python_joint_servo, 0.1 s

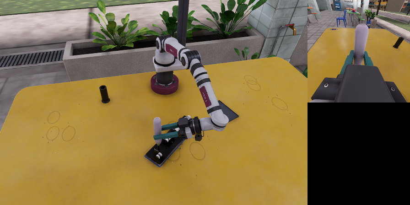R joints -9 71 50 -106 121 85, 492 -139 165, -20 -93 -30, -98 22 -1, 29. Camera 1053 -237 860, -73 11 -68, 18 98 -2
arm.servo_j([-0.162, 1.242, 0.875, -1.845, 2.116, 1.484])
arm.gripper.move(0.029)

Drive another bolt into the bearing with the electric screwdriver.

arm.servo_j([-0.162, 1.242, 0.875, -1.846, 2.117, 1.484])
arm.gripper.move(0.000)
